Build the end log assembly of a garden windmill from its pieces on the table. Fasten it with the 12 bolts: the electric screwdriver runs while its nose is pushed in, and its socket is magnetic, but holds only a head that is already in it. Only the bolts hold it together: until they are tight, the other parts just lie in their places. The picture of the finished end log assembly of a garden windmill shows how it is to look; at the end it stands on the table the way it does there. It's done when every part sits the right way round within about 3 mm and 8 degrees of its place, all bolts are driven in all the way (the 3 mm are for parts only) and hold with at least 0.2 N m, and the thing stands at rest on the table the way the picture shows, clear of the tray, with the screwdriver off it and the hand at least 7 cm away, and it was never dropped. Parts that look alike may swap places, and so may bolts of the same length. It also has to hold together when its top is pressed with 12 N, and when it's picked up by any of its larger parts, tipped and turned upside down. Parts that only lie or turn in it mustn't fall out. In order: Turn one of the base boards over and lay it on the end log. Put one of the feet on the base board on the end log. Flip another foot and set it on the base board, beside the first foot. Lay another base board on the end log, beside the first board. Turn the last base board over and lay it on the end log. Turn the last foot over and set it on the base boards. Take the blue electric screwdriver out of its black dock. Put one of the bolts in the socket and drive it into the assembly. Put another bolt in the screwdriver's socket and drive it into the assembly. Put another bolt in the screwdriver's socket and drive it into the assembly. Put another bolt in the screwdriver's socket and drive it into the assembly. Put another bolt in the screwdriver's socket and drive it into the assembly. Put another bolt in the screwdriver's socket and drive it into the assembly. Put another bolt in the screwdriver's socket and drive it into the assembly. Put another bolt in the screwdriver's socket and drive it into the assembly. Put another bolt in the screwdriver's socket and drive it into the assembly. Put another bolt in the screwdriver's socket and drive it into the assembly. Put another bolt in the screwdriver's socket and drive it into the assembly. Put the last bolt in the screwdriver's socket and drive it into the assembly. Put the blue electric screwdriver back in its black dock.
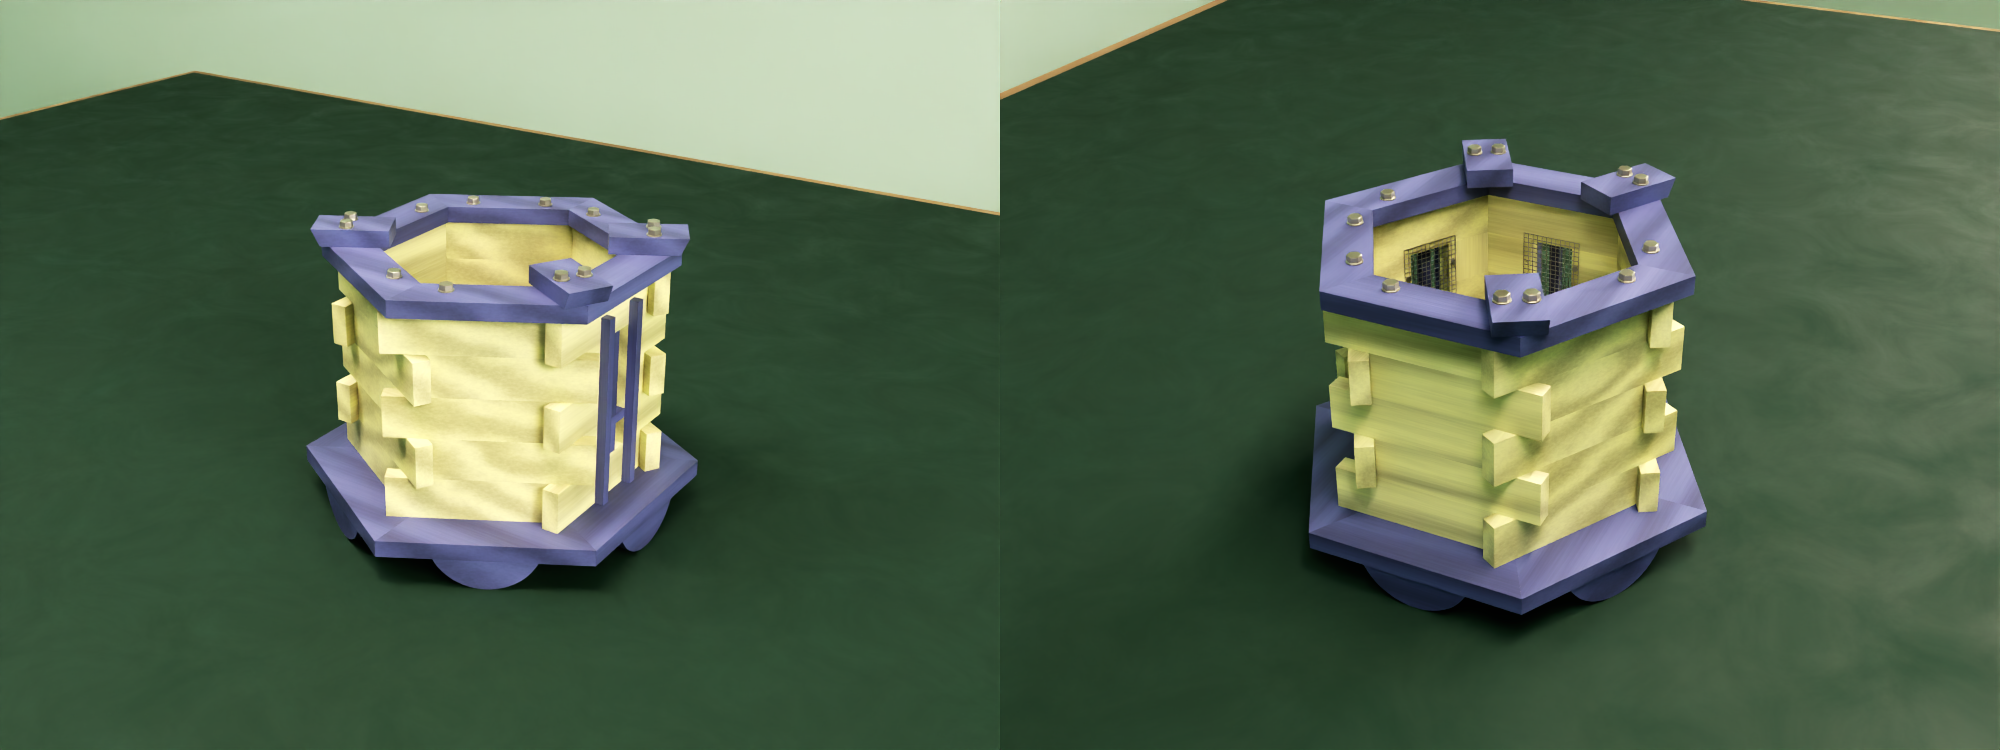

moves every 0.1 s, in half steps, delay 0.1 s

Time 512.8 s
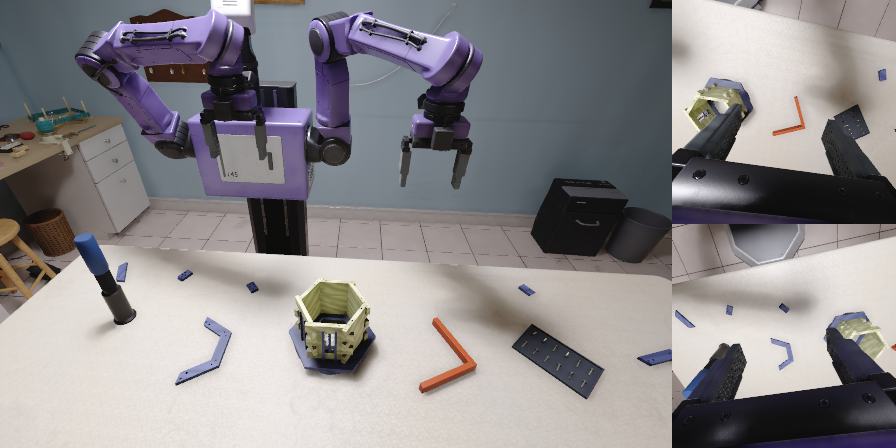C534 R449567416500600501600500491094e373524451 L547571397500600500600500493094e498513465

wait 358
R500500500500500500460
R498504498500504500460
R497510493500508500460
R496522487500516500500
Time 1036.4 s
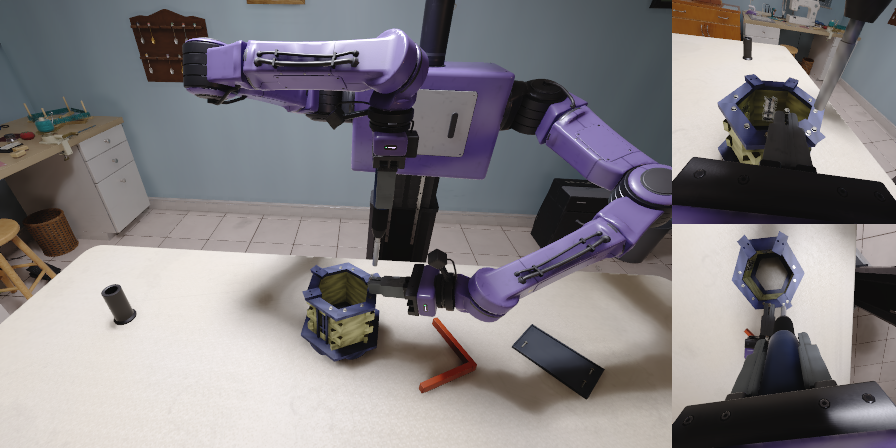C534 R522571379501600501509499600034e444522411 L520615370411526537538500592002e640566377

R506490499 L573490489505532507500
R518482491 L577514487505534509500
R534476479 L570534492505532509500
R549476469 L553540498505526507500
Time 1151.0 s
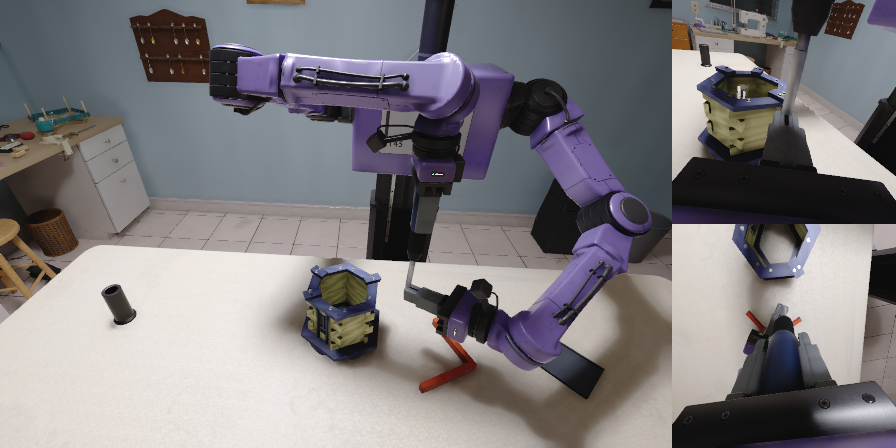C534 R538578369501600501509499600034e459524399 L538618368423512562563500578003e640586388

R500496502 L498496502
hold
hold
hold
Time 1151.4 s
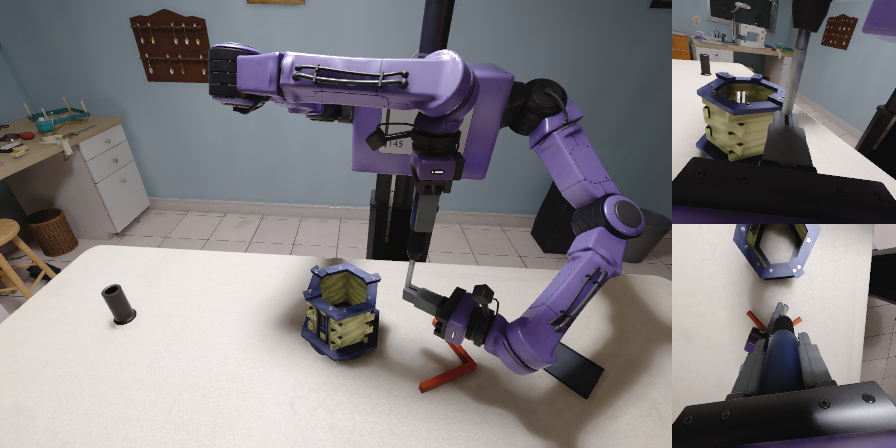C534 R538577369501600501509499600034e459523399 L537618368422506563563500578002e638588388

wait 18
R500500502 L500498500500498500514
R500498502 L500498500500498500509
R500496502
R500490500
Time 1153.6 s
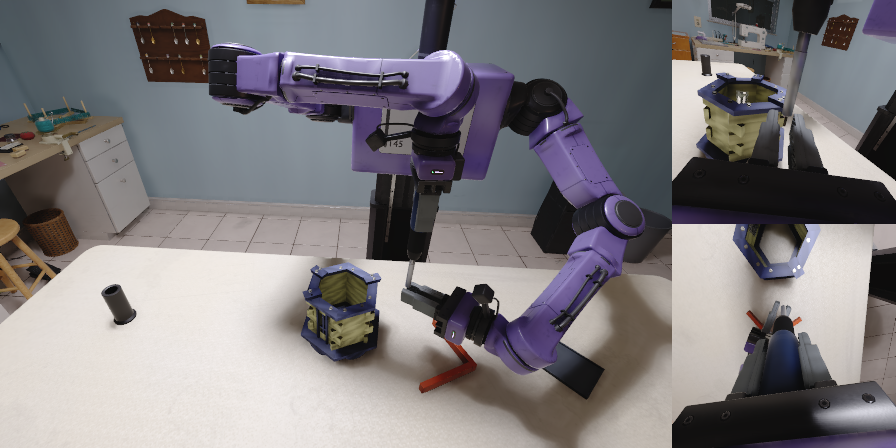C534 R538577369501600500509499600034e459523399 L537618368422506562562500578014e639588388

R500484502 L502500500502502500500
R500478502 L509502495e497506504
R490472500 L512498490500500500497
R472468498 L512490486498498498500
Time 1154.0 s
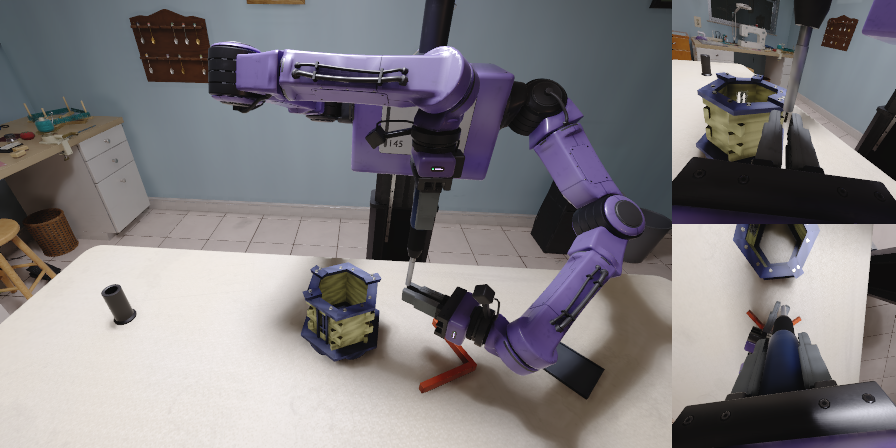C534 R538575369501600501509499600034e459523400 L538618368422505563563500578011e639588388

R446468498 L502478488497494495500
R416478495 L480464497495488491500
R391488496 L456458510492482487500
R379498498 L430460520488476484500e521482497
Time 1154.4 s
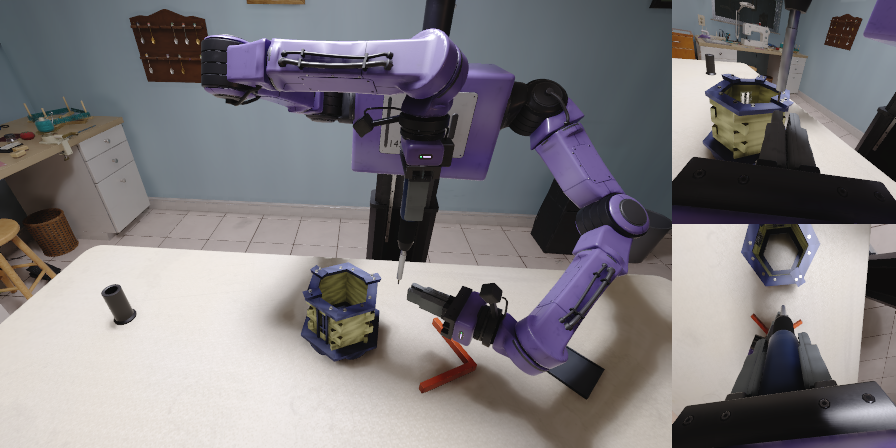C534 R531571368502600500509500600034e454521404 L538615366421508560560500580006e641586388

R375500499 L419470524487474482503
R375502497 L419488526489474482503
R377502495 L432502520490478484497e491494491
R385504495 L451512515494484489500
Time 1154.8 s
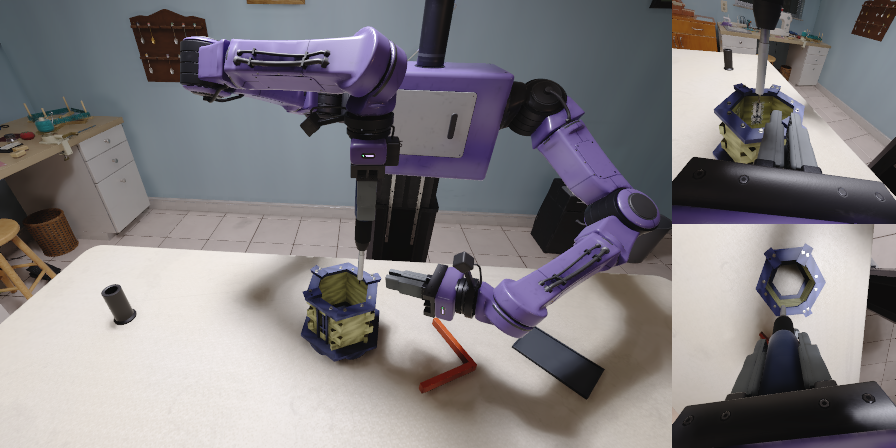C534 R511571368502600500509500600034e441522415 L526610369415520548549500587008e643583387

R401508497 L469512507495490493500
R425514499 L485508506497494495506
R452516499
R476516498
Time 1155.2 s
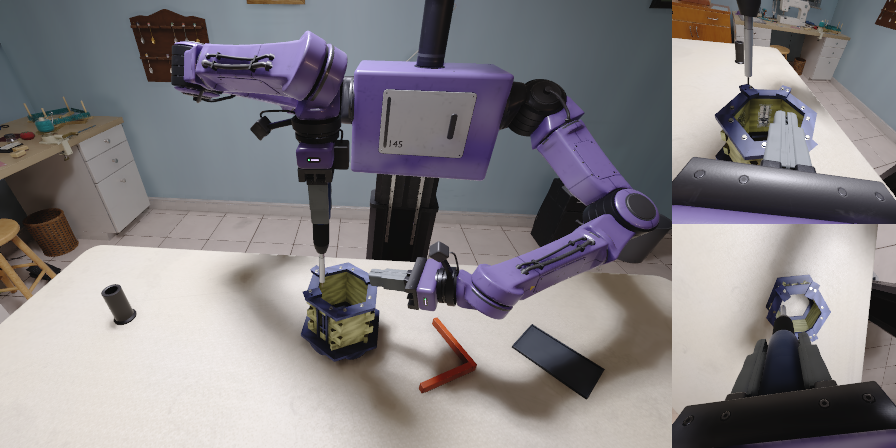C534 R494572367502600500509499600034e433525425 L520611371413526541543500590004e641583386

R492512501
R498508500
hold
hold
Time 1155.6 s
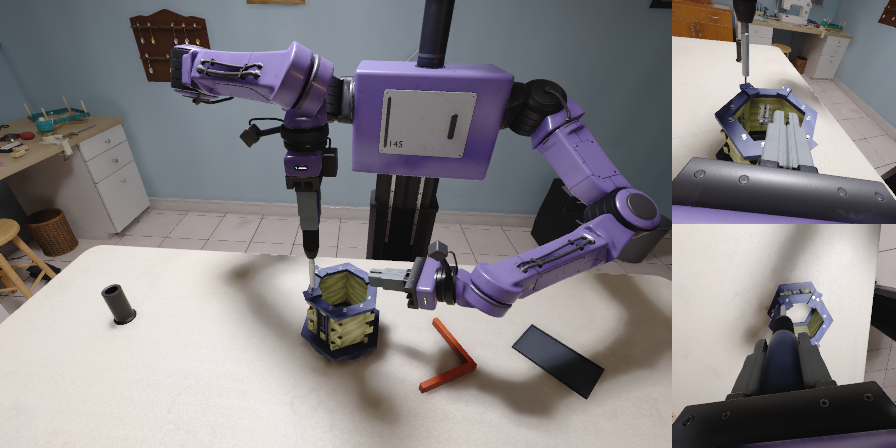C534 R491575367502600501509499600034e431526426 L520612371412526541542500591004e641583386

hold
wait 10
R500498502
R499502504
R497506504
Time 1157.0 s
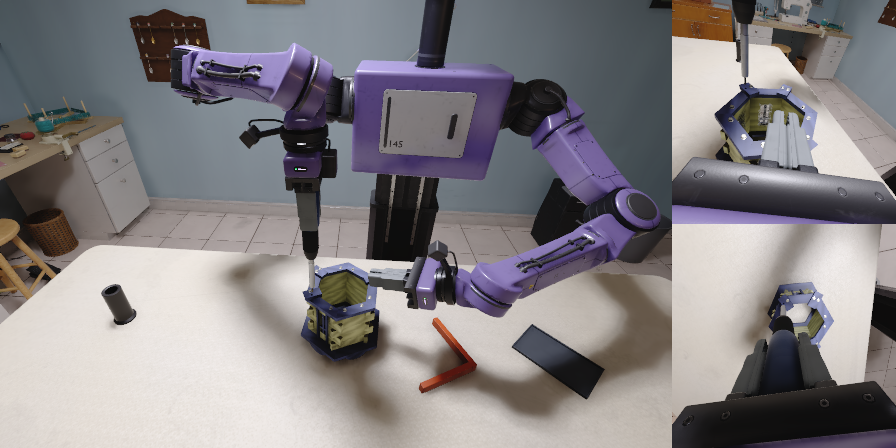C534 R490575367502600500509499600034e431526426 L520612371412526541542500591004e641583386

R497510504
R498510502
R498508502
R500506500
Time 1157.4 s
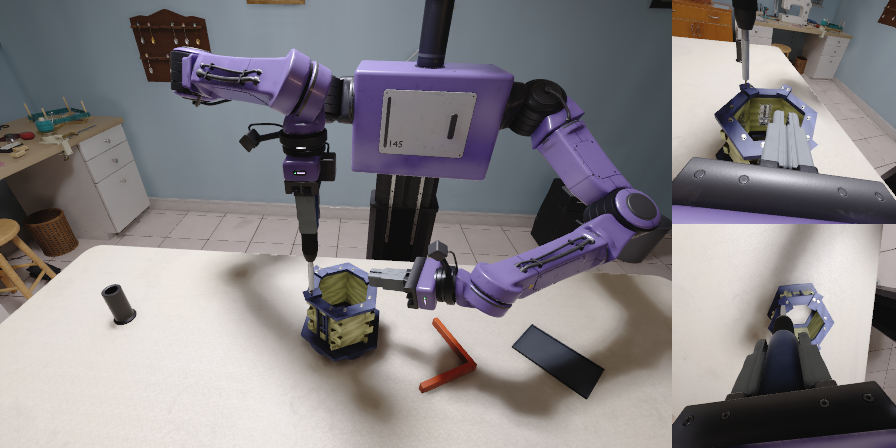C534 R490577367502600500509500600034e431527427 L520612371412526541542500591004e641583386

R502504500
hold
R502502500
R502500500
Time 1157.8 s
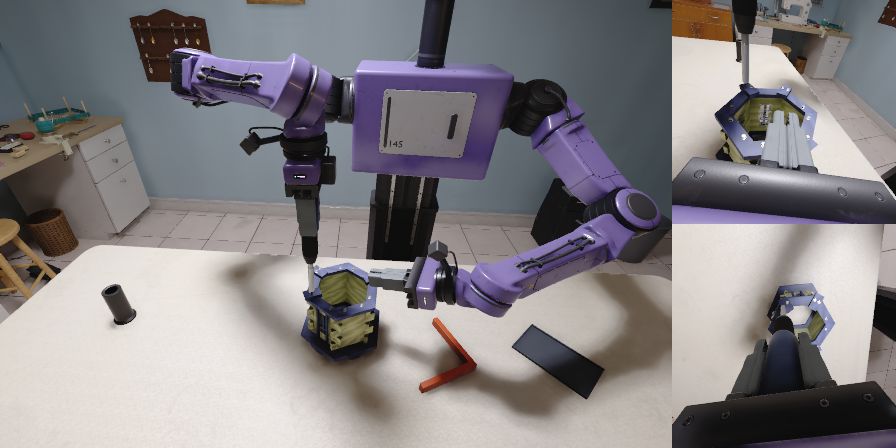C534 R490578367501600500509499600034e431528427 L520612371412526541542500591004e641583386

hold
hold
hold
hold
hold
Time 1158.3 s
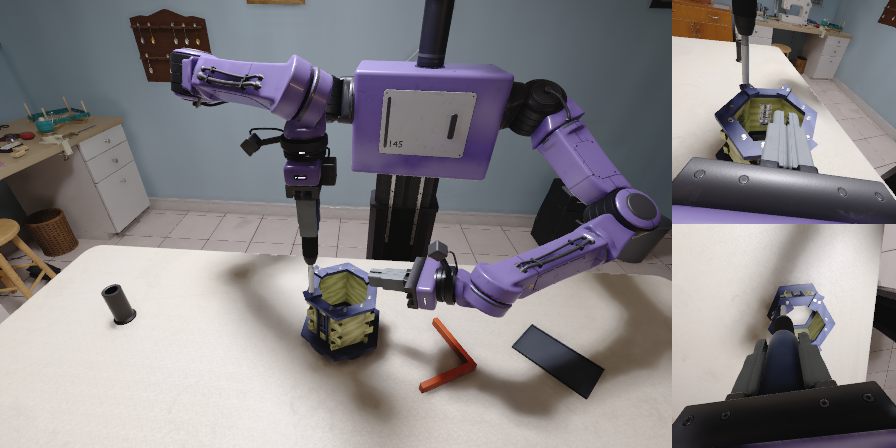C534 R490579367501600501509499600034e431528427 L520612371412526541542500591004e641583386

hold
hold
R500500502
R500504502
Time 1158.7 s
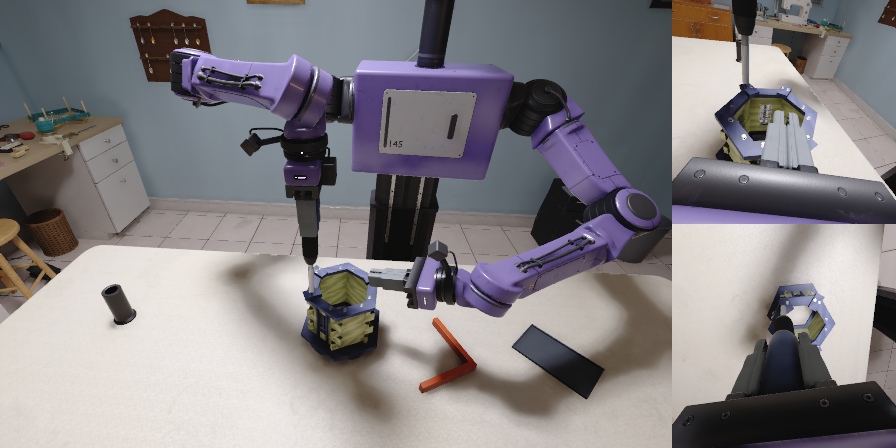C534 R490579367501600500509499600034e431528427 L520612371412526541542500591004e641583386

R502508500
R502510500
R502510498
R502508500
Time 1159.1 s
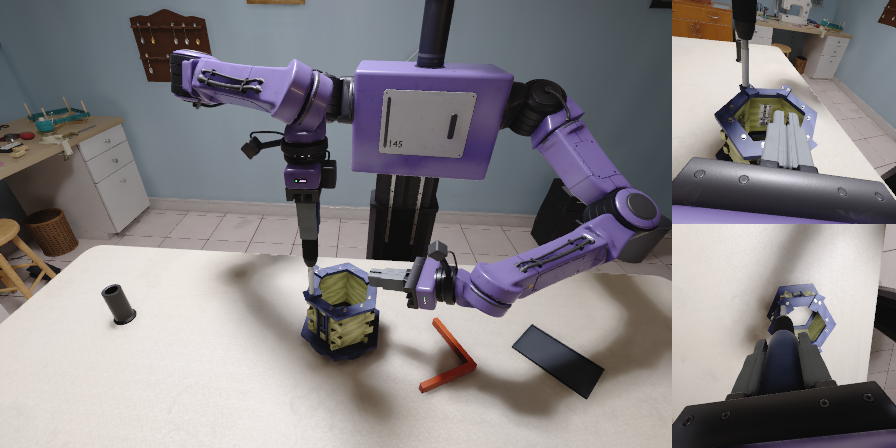C534 R490580367501600500509499600034e431528427 L520612371412526541542500591004e641583386

R502510500
hold
R500508500
hold
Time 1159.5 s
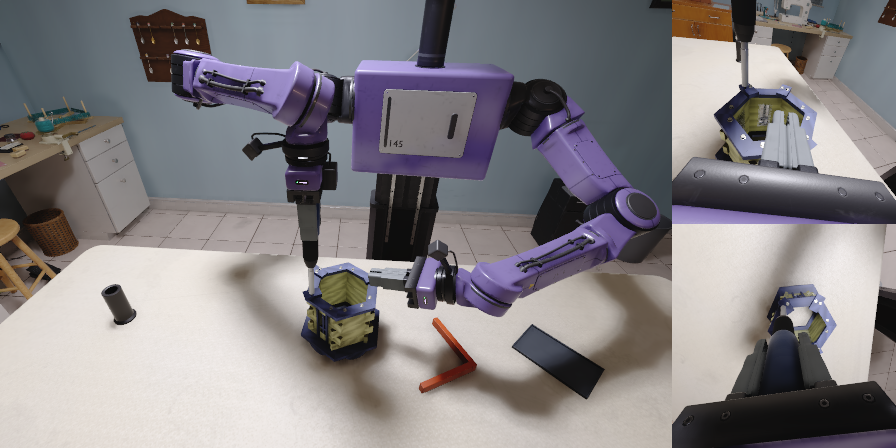C534 R490581367501600500509500600034e431528426 L520612371412526541542500591004e641583386

R500508502
hold
R502508502
hold
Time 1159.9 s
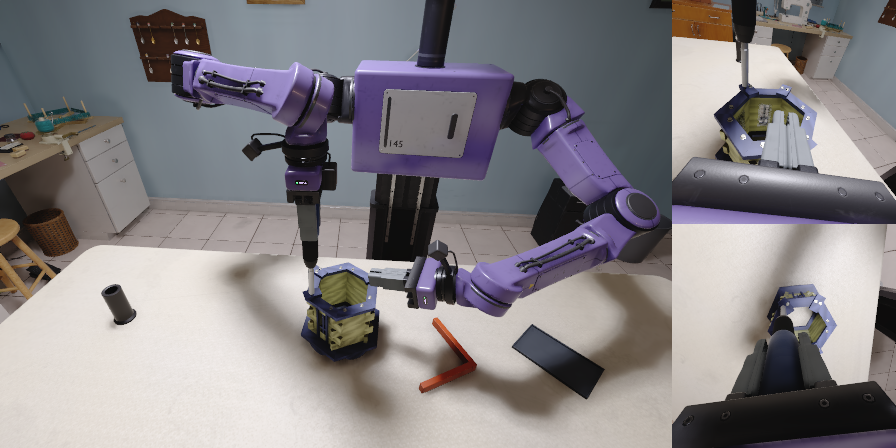C534 R490581367501600500509500600034e431528426 L520612371412526541542500591004e641583386

hold
hold
hold
hold
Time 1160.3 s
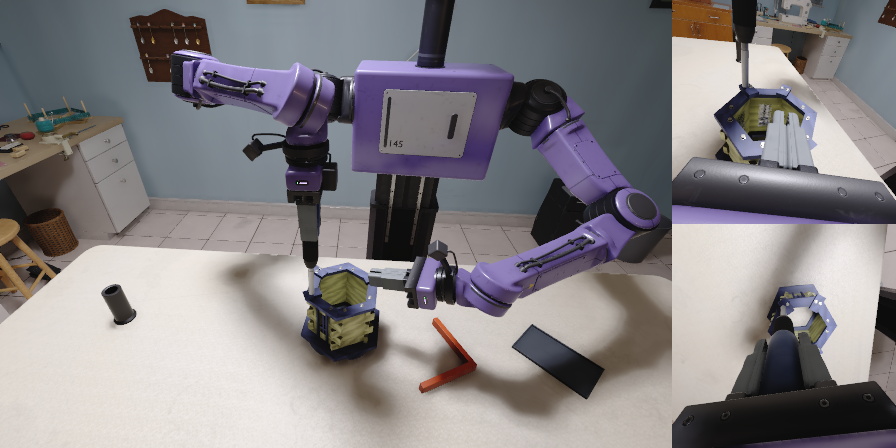C534 R490581367501600500509500600034e431528426 L520612371412526541542500591004e641583386

hold
hold
hold
hold
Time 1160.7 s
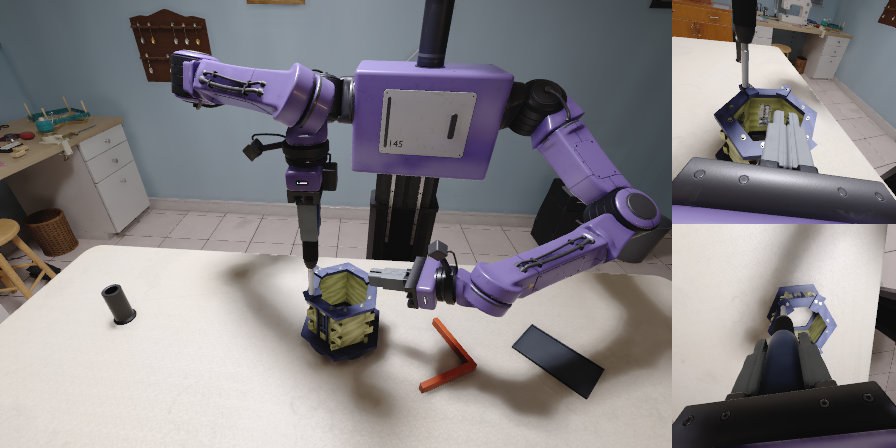C534 R490581367501600500509500600034e431528426 L520612371412526541542500591004e641583386

hold
hold
hold
L498508498
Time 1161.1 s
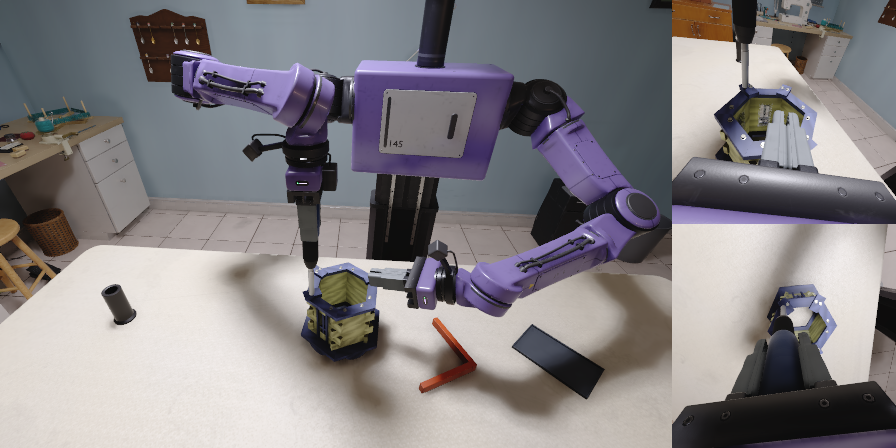C534 R490581367501600500509500600034e431528426 L520612371412526541542500591004e641583386

L498516498
L498526498
L500530498
R500504500 L500530498
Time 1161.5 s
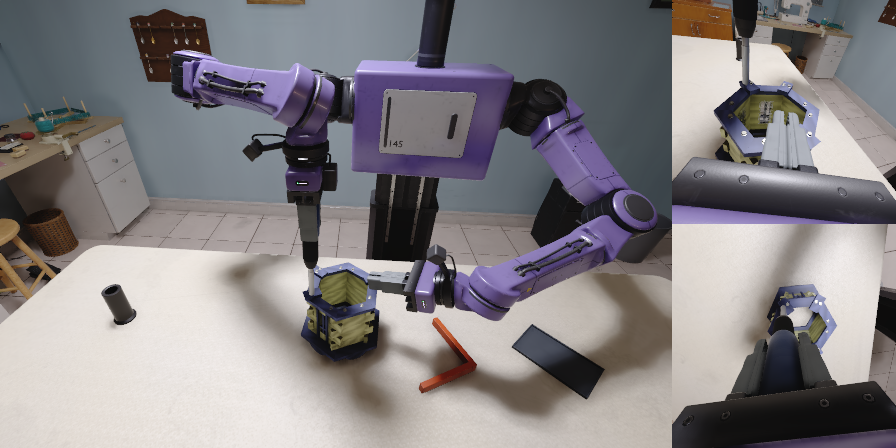C534 R490581367501600500509500600034e431528426 L519614371413526541542500591004e641584386

L500524500
L498518500
R500504500 L498510500
L500508500500500500500
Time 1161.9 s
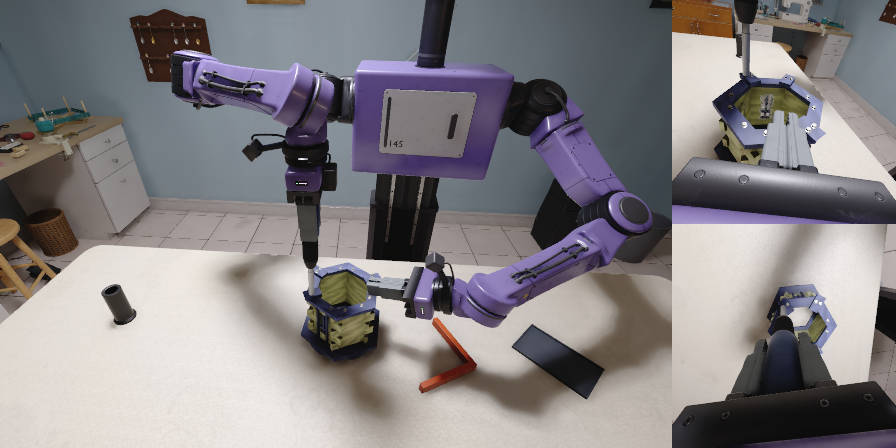C534 R490581367501600500509500600034e431528426 L519618371412526541542500591004e640585387

hold
L500508498
R500506500
hold
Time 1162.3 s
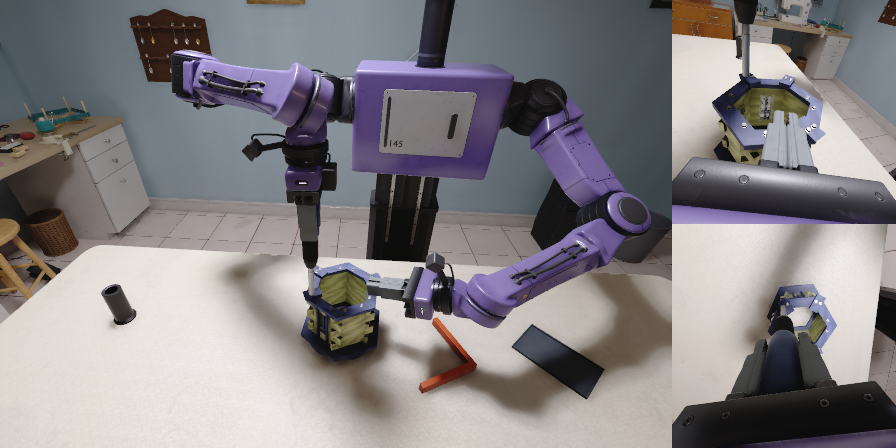C534 R490581367501600500509500600034e431528426 L519618371412525541542500591004e640586387

hold
hold
hold
R500506498
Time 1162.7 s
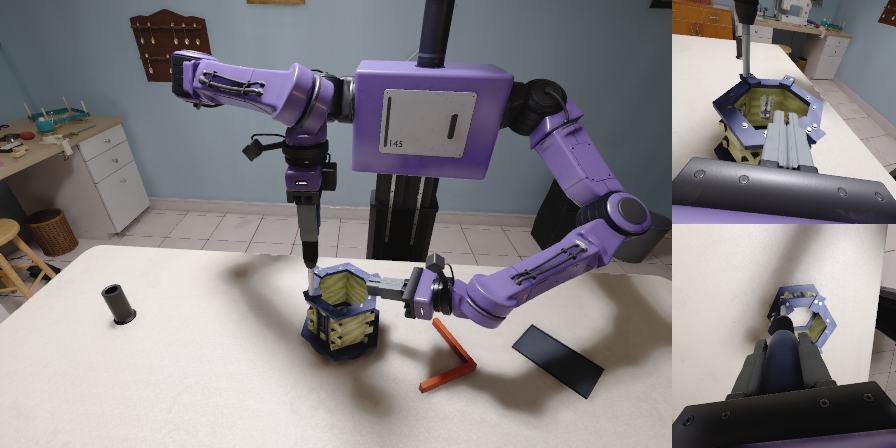C534 R490581367501600500509500600034e430529427 L519618371412525541542500591004e639586387

hold
hold
R502504498
hold
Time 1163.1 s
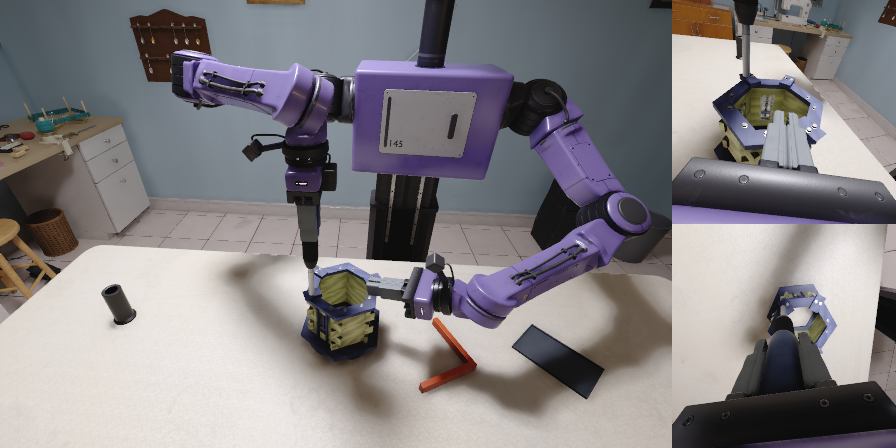C534 R490581367501600500509500600034e431529426 L519618371412525541542500591004e639586387

R500504500
R500506500
R500508500
R500510500
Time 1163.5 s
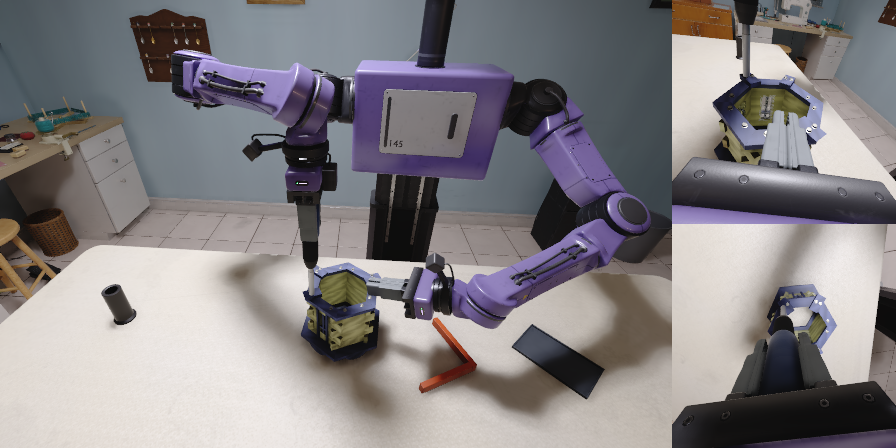C534 R490581367501600500509500600034e431528426 L519618371412525541542500591004e639586387

hold
R500510500
R500512502
hold
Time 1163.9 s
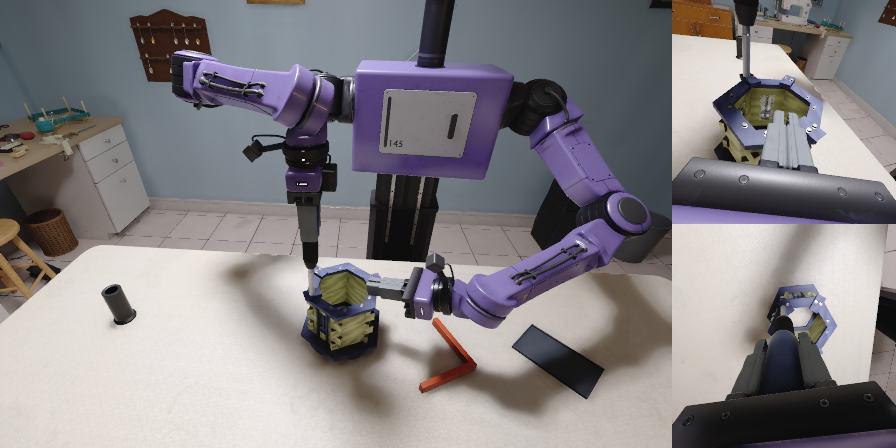C534 R490581367501600500509500600034e431529426 L519618371412525541542501591004e639586387

R500512500
hold
R500512498
hold
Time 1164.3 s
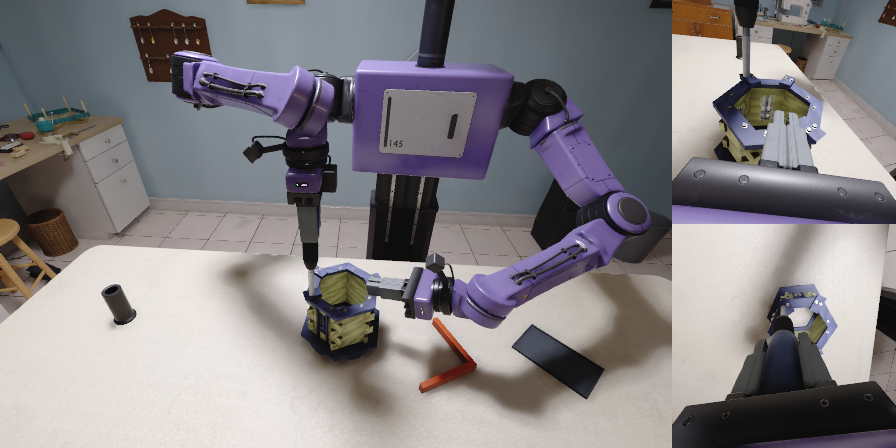C534 R490582367501600500509500600034e430529427 L519618371412525541542501591004e639586387

R500510498
hold
hold
hold
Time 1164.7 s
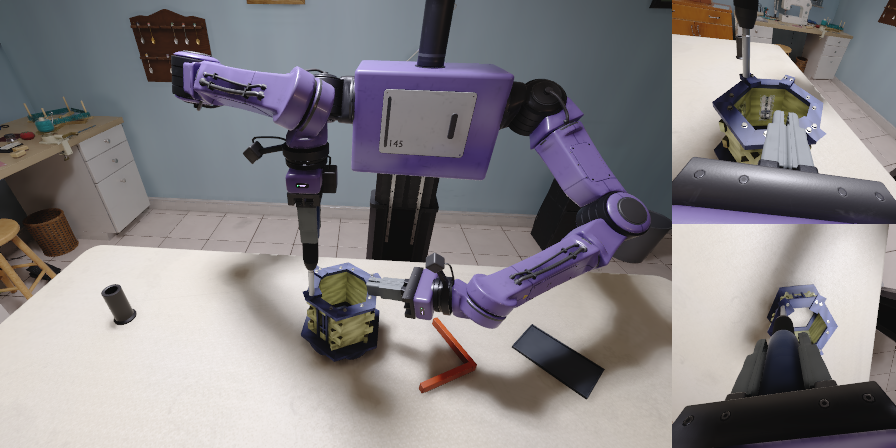C534 R490582367501600500509500600034e430529426 L519618371412525541542501591004e639586387

hold
hold
hold
hold
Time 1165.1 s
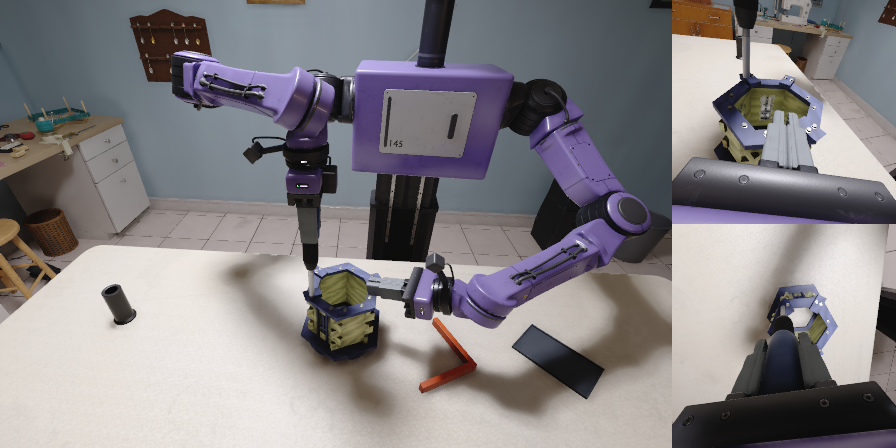C534 R490582367501600500509500600034e431529426 L519618371412525541542501591004e639586387

hold
hold
hold
hold
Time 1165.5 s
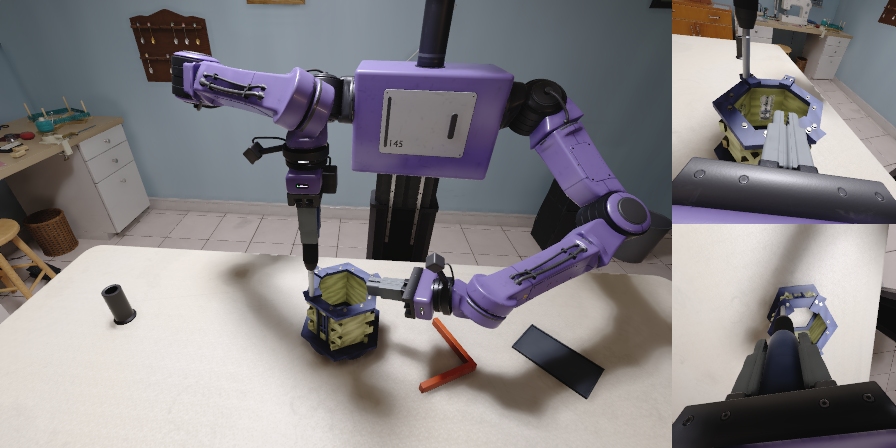C534 R490582367501600500509500600034e430529426 L519618371412525541542500591004e639586387

hold
hold
hold
hold
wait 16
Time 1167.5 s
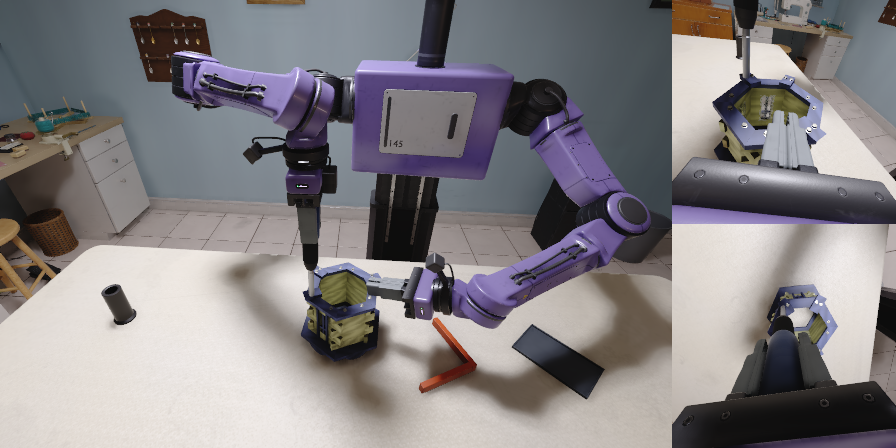C534 R490582367501600500509500600034e430529426 L519618371412525541542500591004e639586387

hold
hold
hold
hold
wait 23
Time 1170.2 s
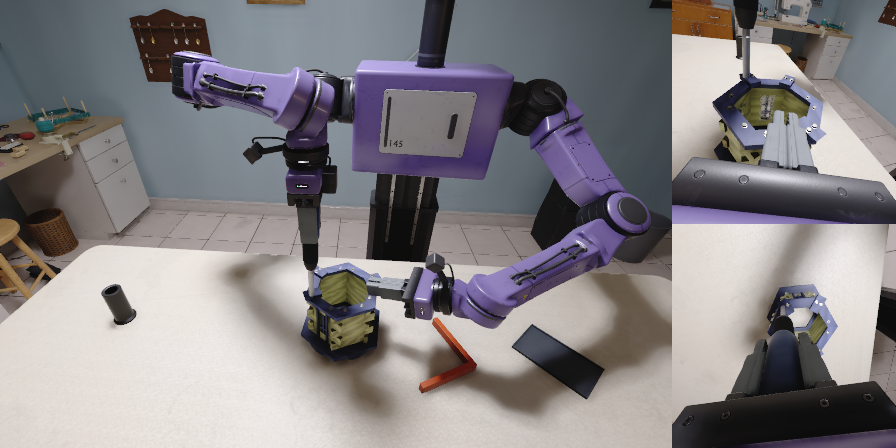C534 R490582367501600500509500600034e430529426 L519618371412525541542500591004e639586387

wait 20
R500506500
R500500500
R500488500
R498474500
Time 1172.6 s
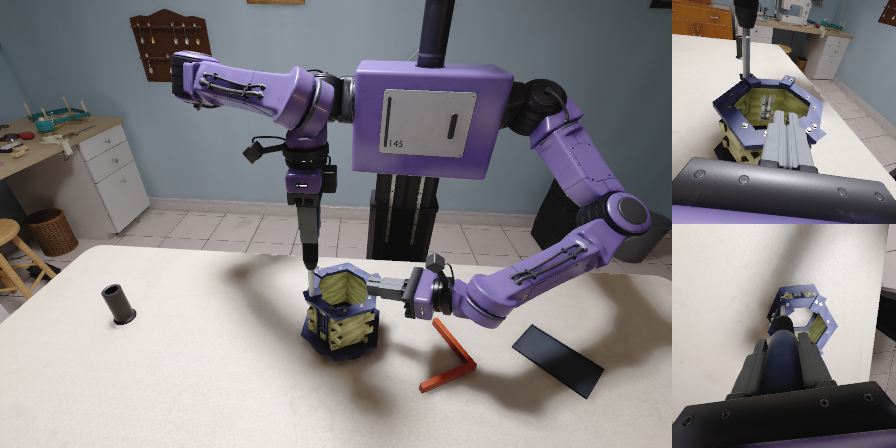C534 R490582367501600500509500600034e430529426 L519618371412525541542500591004e639586387

R492460501
R481444503 L502502500
R461450506 L504492503e504498503
R432468510 L508474501
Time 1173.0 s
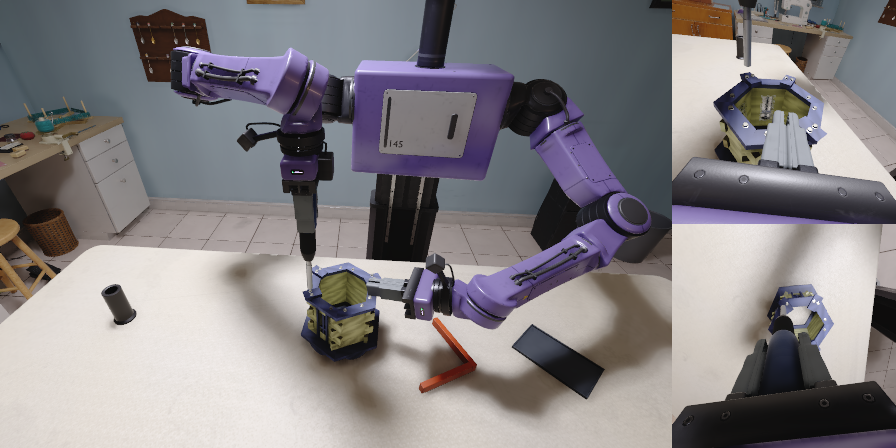C534 R489576367502600500509499600034e430527428 L519618371412525541542500591004e639586387

R405488512 L514446498
R387506513 L531418499
R379516514 L545402499e553452496
R377520514 L557392497
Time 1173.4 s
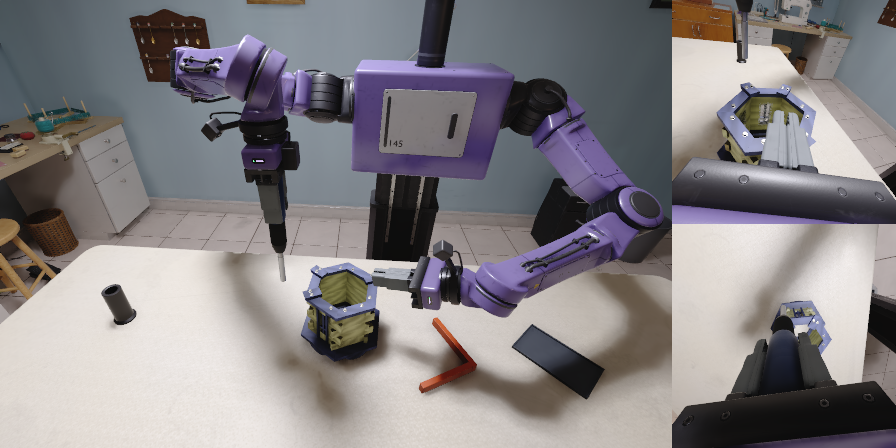C534 R473574369502600500509500600034e426528436 L522609370412526540542500591004e643582386

R377518514 L560396493
R376514518 L554404492e547454507
R376514518 L541422494
R376516520 L527444498
